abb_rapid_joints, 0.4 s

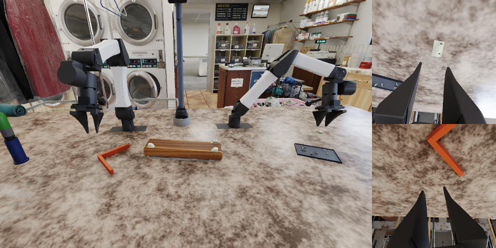R joints -5 -6 107 57 89 -18, 355 -334 897, 38 -1 -93, -21 97 -9, 28. L joints -78 36 73 69 66 -86, 176 715 810, 40 -5 -92, 15 99 0, 36. Camera 922 -11 1167, -91 4 -41, 5 100 -1
T_ROB_R: MoveAbsJ [-4.8,-6.4,107.4,56.7,88.5,-17.7], vmax, fine, tool0;
T_ROB_R: g_MoveTo 27.8;
T_ROB_L: MoveAbsJ [-78.1,35.5,73.2,69.4,66.5,-86.2], vmax, fine, tool0;
T_ROB_L: g_MoveTo 36.2;

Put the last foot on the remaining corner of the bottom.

T_ROB_R: g_MoveTo 27.9;
T_ROB_L: MoveAbsJ [-78.1,35.6,73.8,68.5,66.3,-86.6], vmax, fine, tool0;
